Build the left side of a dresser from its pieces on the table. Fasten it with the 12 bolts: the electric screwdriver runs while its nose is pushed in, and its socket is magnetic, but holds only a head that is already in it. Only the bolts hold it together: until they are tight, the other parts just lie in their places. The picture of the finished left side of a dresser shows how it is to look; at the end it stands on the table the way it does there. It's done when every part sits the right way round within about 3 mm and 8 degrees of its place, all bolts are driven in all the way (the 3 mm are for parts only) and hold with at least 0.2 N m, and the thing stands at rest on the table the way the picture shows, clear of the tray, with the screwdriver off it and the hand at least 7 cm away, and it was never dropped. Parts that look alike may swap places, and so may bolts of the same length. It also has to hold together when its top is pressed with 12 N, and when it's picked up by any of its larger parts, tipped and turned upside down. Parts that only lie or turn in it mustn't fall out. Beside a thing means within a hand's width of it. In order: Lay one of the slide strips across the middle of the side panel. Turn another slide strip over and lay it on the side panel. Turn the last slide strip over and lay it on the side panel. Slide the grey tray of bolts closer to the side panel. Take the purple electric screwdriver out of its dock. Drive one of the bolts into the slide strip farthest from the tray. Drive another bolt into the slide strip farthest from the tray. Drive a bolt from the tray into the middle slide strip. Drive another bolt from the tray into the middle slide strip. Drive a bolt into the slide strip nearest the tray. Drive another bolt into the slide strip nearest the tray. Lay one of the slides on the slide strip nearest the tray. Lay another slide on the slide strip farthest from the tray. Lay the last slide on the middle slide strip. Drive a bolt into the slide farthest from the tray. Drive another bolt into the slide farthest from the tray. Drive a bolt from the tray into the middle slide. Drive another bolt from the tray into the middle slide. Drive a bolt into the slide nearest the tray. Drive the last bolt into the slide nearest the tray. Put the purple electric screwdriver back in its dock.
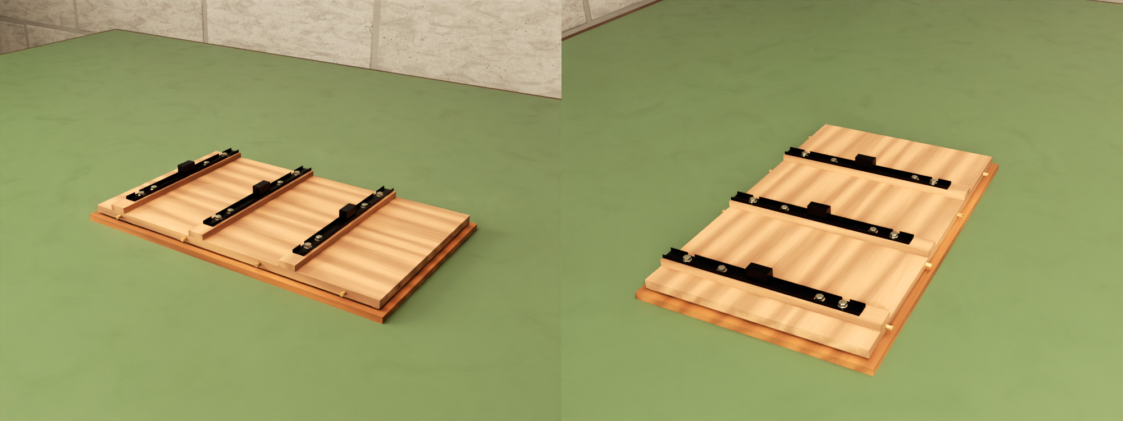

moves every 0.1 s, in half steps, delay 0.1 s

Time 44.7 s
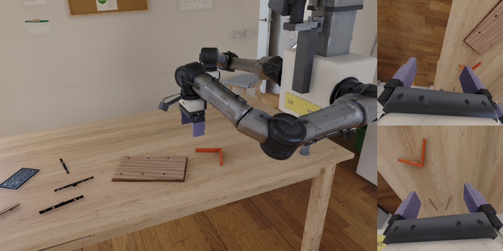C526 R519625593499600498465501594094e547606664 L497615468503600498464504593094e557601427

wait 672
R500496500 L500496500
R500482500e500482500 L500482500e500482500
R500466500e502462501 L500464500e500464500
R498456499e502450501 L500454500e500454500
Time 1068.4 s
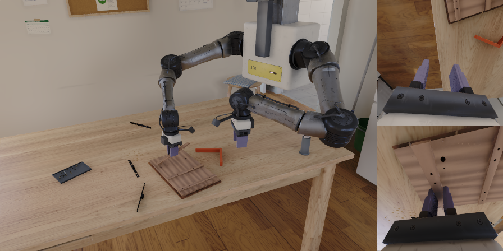C526 R468682544501600502552501415015e470598617 L542649499502600497492503600046e612614463

R499500502
hold
hold
hold
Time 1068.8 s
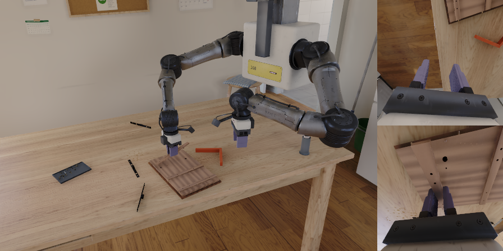C526 R468683545501600502552501415015e470598617 L542649499503600497492503600046e612614463

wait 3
R503502500
R503506500
R503510500
R502512501
R499512502
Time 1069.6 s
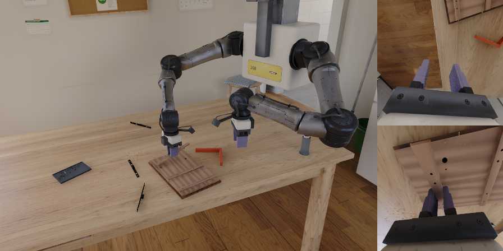C526 R469684545501600502552501415015e470599617 L542649499503600497492503600046e612614463

R500512500
R500516500
R500518500
R500518503
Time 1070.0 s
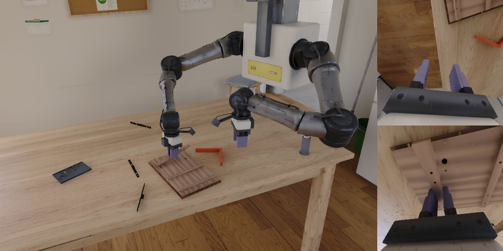C526 R469686545500600501552501415015e471600616 L542649499502600497492503600046e612614463

R500518503
R500518503
R500516503
hold
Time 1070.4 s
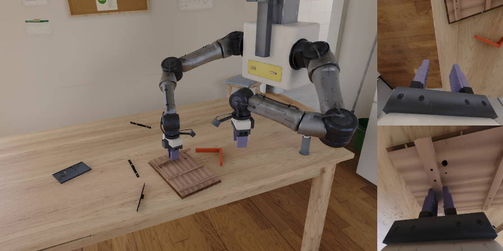C526 R469688545499600501552501415015e471601616 L542649499503600497492503600046e612614463

R499510502
hold
hold
hold
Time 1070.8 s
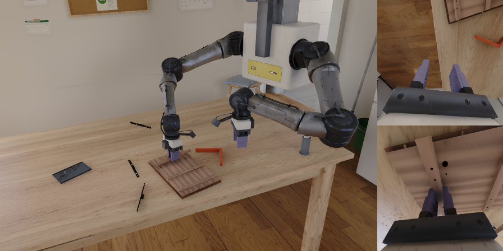C526 R469689545500600501552501415015e471601616 L542649499502600497492503600046e612614463

hold
hold
hold
hold
hold
hold
hold
hold
hold
hold
hold
hold
hold
hold
hold
hold
hold
R502506501
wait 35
R500508503
R500510503
R500512503
R499514502
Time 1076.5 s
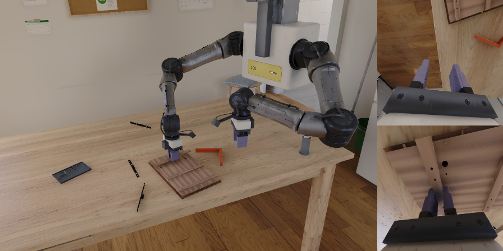C526 R469689545499600501552501415015e471602616 L542649499502600497492503600046e612614463

R499516502
R499514504
R501512506
hold
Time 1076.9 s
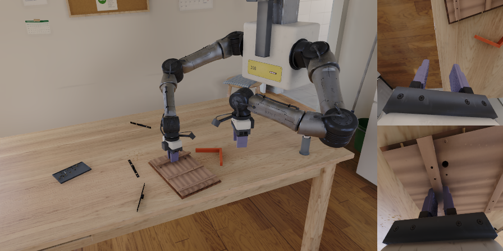C526 R468690545499600501553501415015e472603616 L542648499503600497492503600046e612614463

hold
hold
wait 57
R502506504502502497515
R502506504502502497510
